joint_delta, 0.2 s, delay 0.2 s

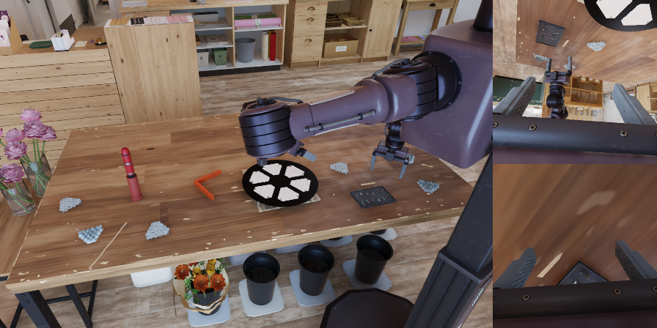R joints 37 58 -80 101 -56 -31 7, 332 -255 814, 0 0 -100, -91 -41 0, 104. L joints 71 77 -94 112 -41 30 37, 401 178 1042, 0 -77 -64, 100 0 0, 100. Torso joints 871. Base. Camera -270 850 1644, 68 -46 -58, -57 -82 -1

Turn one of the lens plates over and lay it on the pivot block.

R500500500500501500500500 L500500500500500499500500 B500500415
